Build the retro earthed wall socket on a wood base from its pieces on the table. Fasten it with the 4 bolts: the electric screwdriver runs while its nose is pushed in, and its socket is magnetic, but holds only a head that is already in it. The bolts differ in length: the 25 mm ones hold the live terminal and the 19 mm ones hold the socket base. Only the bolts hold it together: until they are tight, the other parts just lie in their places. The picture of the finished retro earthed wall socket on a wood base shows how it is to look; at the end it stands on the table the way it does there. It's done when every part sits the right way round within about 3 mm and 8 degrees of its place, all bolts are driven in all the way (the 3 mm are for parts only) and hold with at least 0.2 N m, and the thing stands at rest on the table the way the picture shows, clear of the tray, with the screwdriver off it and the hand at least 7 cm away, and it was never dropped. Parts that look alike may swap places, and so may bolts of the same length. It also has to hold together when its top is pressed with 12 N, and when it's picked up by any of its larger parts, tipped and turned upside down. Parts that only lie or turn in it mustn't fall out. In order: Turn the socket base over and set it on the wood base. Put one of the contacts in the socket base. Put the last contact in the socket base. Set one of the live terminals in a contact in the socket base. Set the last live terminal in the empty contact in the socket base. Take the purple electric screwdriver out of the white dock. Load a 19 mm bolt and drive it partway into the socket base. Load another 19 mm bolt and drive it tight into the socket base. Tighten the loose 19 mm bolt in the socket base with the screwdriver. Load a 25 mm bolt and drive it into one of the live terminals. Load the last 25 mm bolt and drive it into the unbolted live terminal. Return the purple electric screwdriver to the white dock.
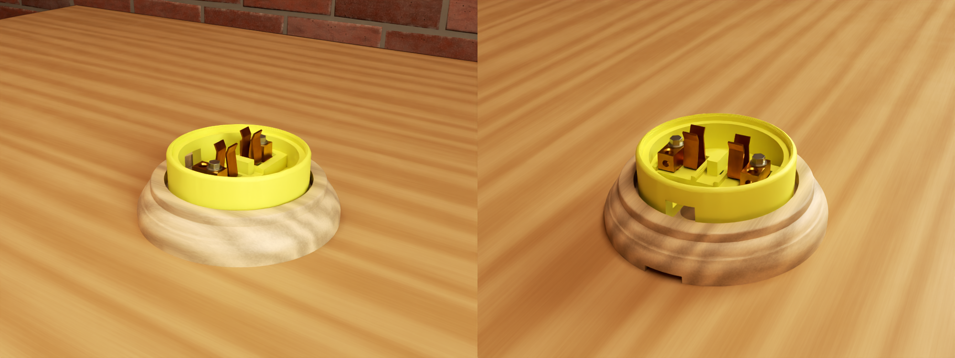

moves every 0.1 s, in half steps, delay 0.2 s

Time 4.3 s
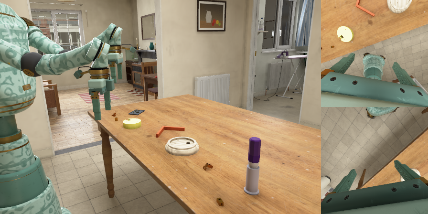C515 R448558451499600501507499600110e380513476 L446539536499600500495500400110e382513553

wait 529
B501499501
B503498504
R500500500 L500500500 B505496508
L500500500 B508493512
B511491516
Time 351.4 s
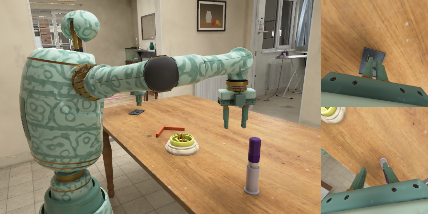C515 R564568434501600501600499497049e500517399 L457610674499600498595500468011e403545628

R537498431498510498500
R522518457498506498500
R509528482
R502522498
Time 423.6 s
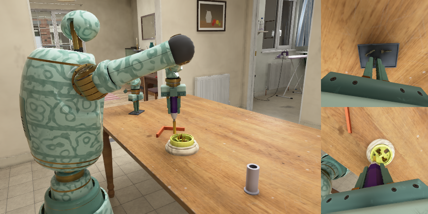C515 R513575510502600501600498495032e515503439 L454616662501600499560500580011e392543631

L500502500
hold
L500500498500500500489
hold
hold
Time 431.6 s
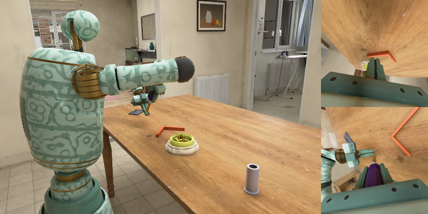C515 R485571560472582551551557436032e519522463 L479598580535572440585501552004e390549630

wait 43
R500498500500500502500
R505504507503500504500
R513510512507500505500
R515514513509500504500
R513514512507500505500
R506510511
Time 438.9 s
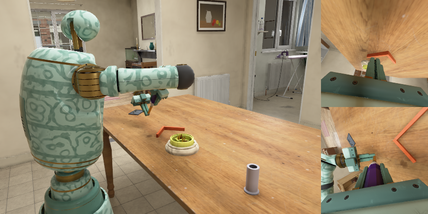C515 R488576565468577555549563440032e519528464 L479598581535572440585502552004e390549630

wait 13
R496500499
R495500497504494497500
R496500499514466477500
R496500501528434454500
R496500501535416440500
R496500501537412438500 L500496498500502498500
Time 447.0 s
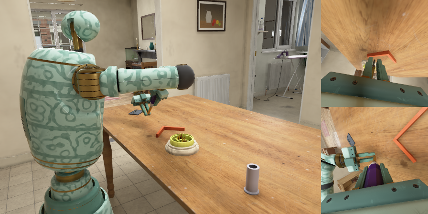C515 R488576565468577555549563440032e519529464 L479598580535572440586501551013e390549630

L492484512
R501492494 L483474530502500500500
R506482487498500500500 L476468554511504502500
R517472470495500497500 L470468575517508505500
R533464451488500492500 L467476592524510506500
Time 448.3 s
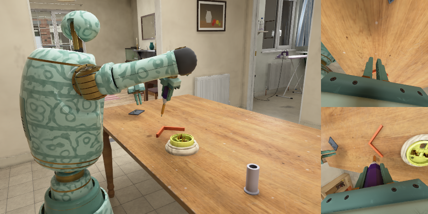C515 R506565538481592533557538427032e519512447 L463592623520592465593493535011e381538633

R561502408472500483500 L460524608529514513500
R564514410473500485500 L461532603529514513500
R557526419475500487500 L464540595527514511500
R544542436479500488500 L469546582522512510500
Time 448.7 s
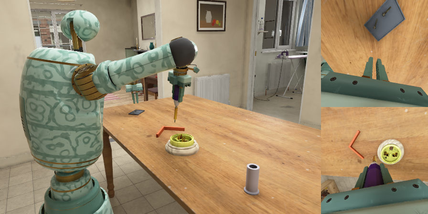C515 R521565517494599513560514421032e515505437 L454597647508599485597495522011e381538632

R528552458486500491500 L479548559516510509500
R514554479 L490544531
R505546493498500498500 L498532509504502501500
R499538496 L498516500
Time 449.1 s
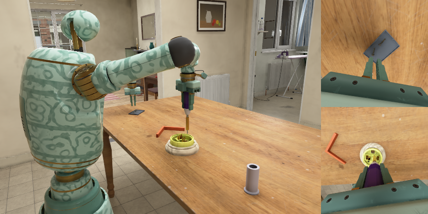C515 R529574505501600500560500420032e516507435 L448607662500600497599500514011e384542632

R500526498
hold
hold
hold
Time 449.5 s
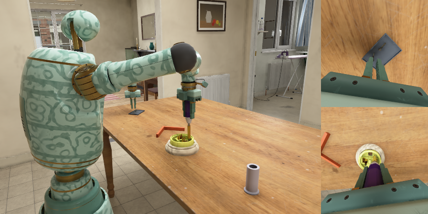C515 R530582505501600500560499420032e517511435 L448610662500600498599500514011e384543632

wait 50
R498500498
R498504498
R498506498e500496502
R498506498 Le500496502
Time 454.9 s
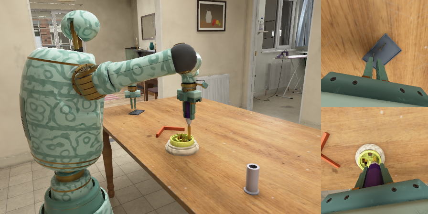C515 R530582505501600500560499420032e517511435 L448610662500600498599500514011e384543632

hold
R498496498
hold
hold
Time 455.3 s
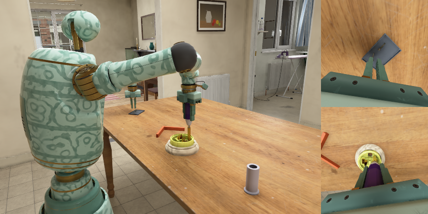C515 R530583505501600500560499420032e517510436 L448610662500600498599500514011e384542632

hold
hold
hold
hold
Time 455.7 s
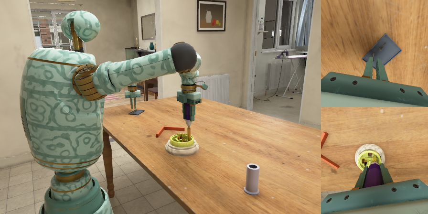C515 R530583505501600500560499420032e517510436 L448610662500600498599500514011e384542632

R498498498
R498502498
R498504498
R500506500
R500504500
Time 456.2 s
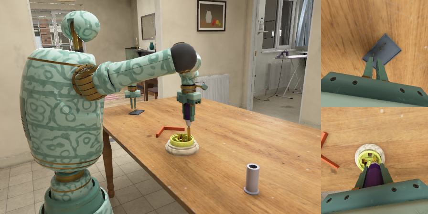C515 R530584505501600500560499420032e517510436 L448610662500600498599500514011e384542632

R498504500
R498504498
R498506498
R498506498
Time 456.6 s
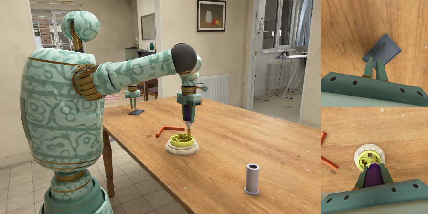C515 R530586505501600500561499420032e517511436 L448610662500600498599500514011e384542632

R498508498
hold
hold
R498506498
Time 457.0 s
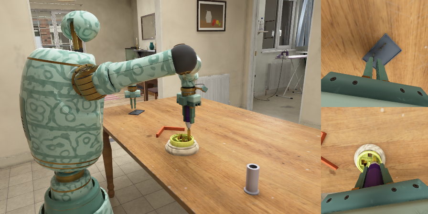C515 R530586505502600500560499420032e517511436 L448610662500600498599500514011e384542632

hold
hold
R500506498
hold
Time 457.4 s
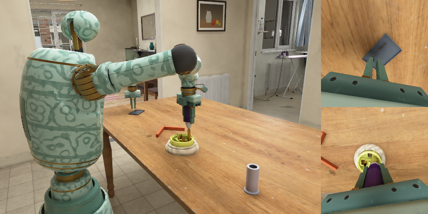C515 R530586505502600500560499420032e517511436 L448610662500600498599500514011e384542632

R498506498
R498506498
hold
R498506498
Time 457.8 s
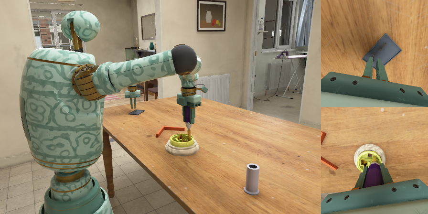C515 R530587505502600500560499420032e517512436 L448610662500600498599500514011e384542632

hold
R498506498
hold
R500506498
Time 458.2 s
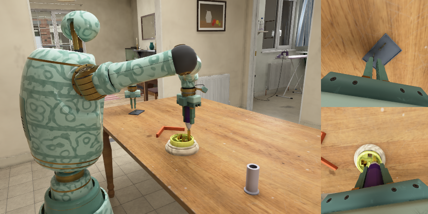C515 R530587505502600500560499420032e517512436 L448610662500600498599500514011e384542632

hold
R498508498
hold
hold
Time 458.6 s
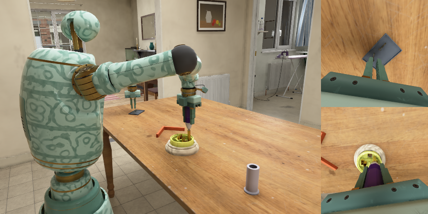C515 R530587505501600500560499420032e517512436 L448610662500600498599500514011e384542632

hold
hold
hold
R500506498
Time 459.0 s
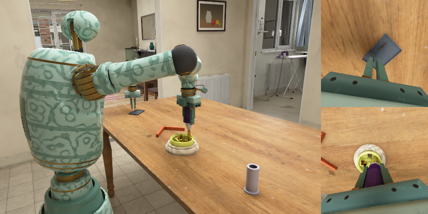C515 R530587505502600500560499420032e517512436 L448610662500600498599500514011e384542632

hold
R498506498
R498506498
hold
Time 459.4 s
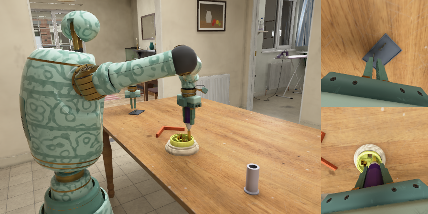C515 R530588505501600500560499420032e517512436 L448610662500600498599500514011e384542632

R498506498
R498508498
hold
hold
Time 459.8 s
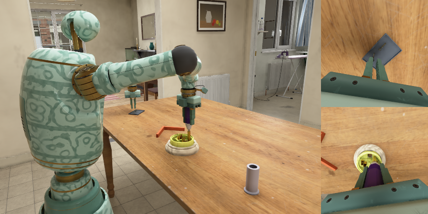C515 R530588505502600500560499420032e517512436 L448610662501600498599500514011e384542632

hold
R498506498
hold
R498508498
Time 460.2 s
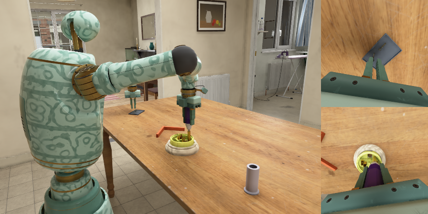C515 R530588505502600500560499420032e517512436 L448610662501600498599500514011e384542632

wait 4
Re510600478
hold
R501508496
hold
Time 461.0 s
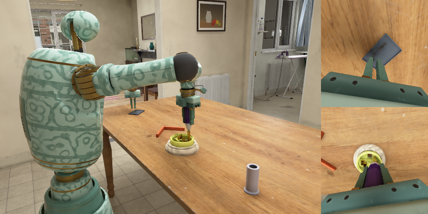C515 R529588505503600498561497421032e519523434 L448610662500600498599500514011e384542632

R500502498
R500498498
R502496498500496502500
R500496498500494500500
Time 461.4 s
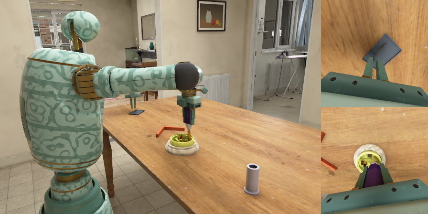C515 R530588505501600500560499420032e519524433 L448610662501600498599500514011e384542632

R500494498
R500490498
R500486498498498500500
R500486498
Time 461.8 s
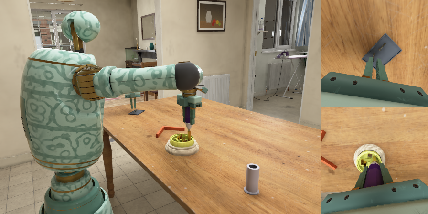C515 R530587505501600500562499422032e519524433 L448610662500600498599500514011e384542632

hold
R498496500
hold
hold
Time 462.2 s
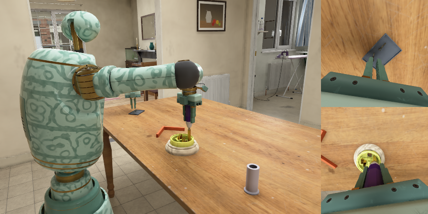C515 R530586504501600499563499423032e518523433 L448610662500600498599500514011e384542632

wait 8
R500492498
R500478500
R498458500
R492440502
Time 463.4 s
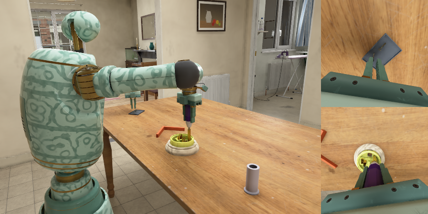C515 R530584504501600499563499422032e518522434 L448610662500600498599500514011e384542632

R475434507
R449444518
R429470524
R431510522500500500500
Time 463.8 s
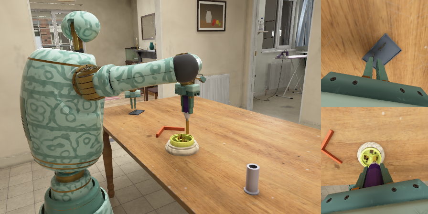C515 R525572506501600499563499422032e518516434 L448610662500600498599500514011e384542632

R448540516
R471550508
R488544502
R498536498
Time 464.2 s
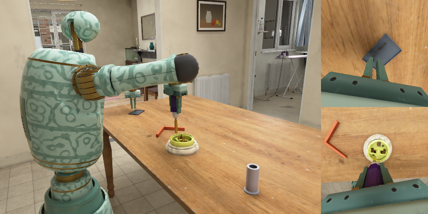C515 R514578510501600499563499422032e519520438 L448610662500600498599500514011e384542632

R498526498
R498514498
hold
hold
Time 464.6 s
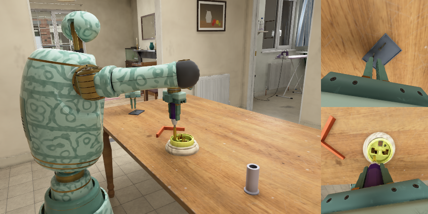C515 R514584510501600499563499422032e519523438 L448610662500600498599500514011e384542632

hold
hold
R500496500
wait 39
R498502498
R498506498
R500508498
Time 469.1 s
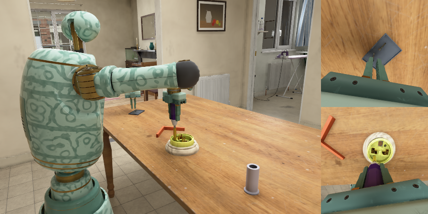C515 R514584510501600499563499422032e519523438 L448610662500600498599500514011e384542632

R500506500
R500508500
hold
hold
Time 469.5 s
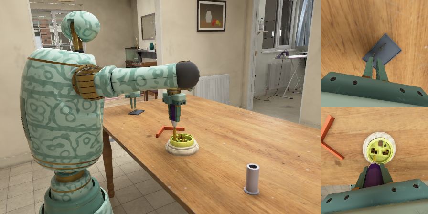C515 R514586510501600499563499422032e519524438 L448610662501600498599500514011e384542632

hold
R500506498
hold
R500506498
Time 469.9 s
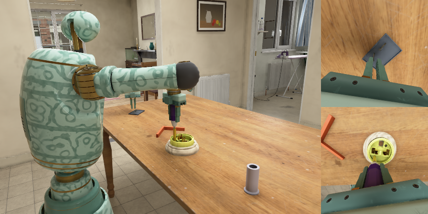C515 R514586510501600500563500422032e519524438 L448610662500600498599500514011e384542632

hold
R500506498
hold
hold
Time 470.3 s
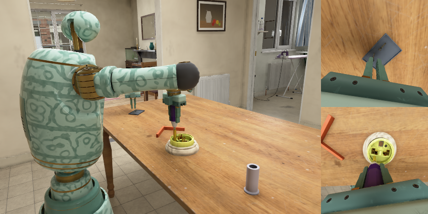C515 R514587510501600500563499422032e519525438 L448610662501600498599500514011e384542632

R500504498
R500506498
hold
R500506498
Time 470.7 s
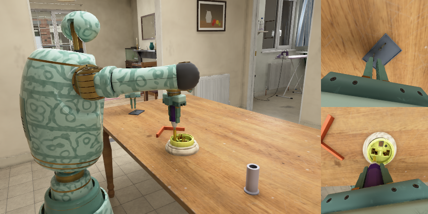C515 R514587510501600500563499422032e520525438 L448610662501600498599500514011e384542632

hold
hold
R500506498
hold
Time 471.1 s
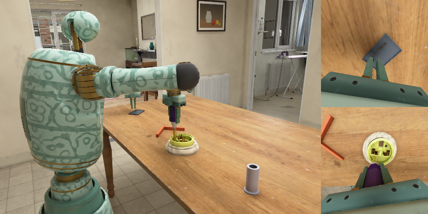C515 R514587510501600500563499422032e519525438 L448610662500600498599500514011e384542632

hold
R499506496
hold
hold
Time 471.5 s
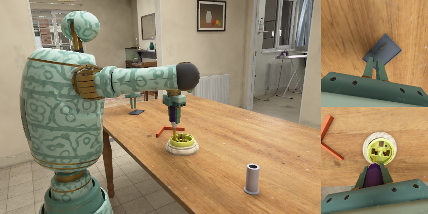C515 R513588510501600500563499422032e519525438 L448610662500600498599500514011e384542632

R500506498
hold
R500506498
hold
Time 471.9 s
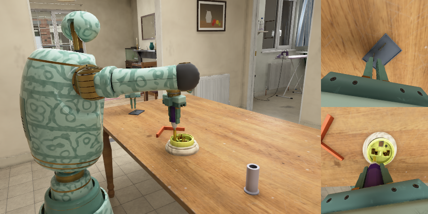C515 R513588510501600500563499422032e519525438 L448610662501600498599500514011e384542632

hold
hold
hold
hold
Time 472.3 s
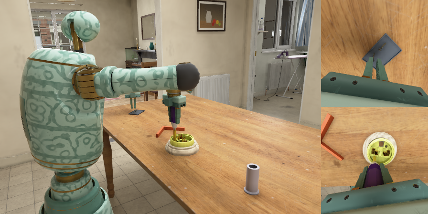C515 R514588510501600500563499423032e520525438 L448610662500600498599500514011e384542632

hold
hold
Re500534498
hold
hold
